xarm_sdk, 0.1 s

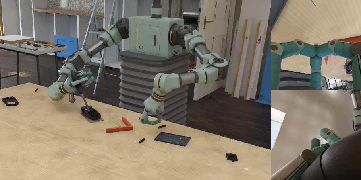R 516 -72 226, -16 86 49, -99 -16 -5, 24, tips 0 27 134, 10 11 154, -15 8 155. L 486 268 60, -6 -39 -92, 99 -14 0, 0, tips 0 9 131, 7 -4 131, -7 -4 130. Base. Camera 1780 1125 689, -78 -56 -29, -59 81 3
right.set_servo_cartesian([515.8, -72.2, 226.0, -5.3, 60.8, 94.3])
right.set_gripper_position(141)
right.move_thumb(0.0, 27.2, 134.5)
right.move_index(10.3, 10.8, 154.0)
right.move_middle(-15.2, 8.1, 155.4)
left.set_servo_cartesian([486.0, 267.9, 60.2, -180.0, 23.4, 81.9])
left.set_gripper_position(1)
left.move_thumb(0.0, 8.6, 131.1)
left.move_index(7.2, -3.8, 131.0)
left.move_middle(-6.5, -3.7, 130.5)
base.move(0.0, 0.0, 0.0)

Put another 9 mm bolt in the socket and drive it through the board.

right.set_servo_cartesian([516.0, -71.9, 226.5, -5.5, 61.0, 94.2])
right.set_gripper_position(153)
right.move_thumb(5.0, 35.6, 127.0)
right.move_index(9.5, 6.9, 154.1)
right.move_middle(-14.5, 3.4, 154.6)
left.set_servo_cartesian([489.9, 245.7, 64.9, -192.3, 25.2, 54.8])
left.set_gripper_position(0)
left.move_thumb(0.0, 7.6, 130.9)
left.move_index(4.1, -0.9, 127.9)
left.move_middle(-5.3, -2.6, 129.8)
base.move(0.0, 0.1, 0.0)
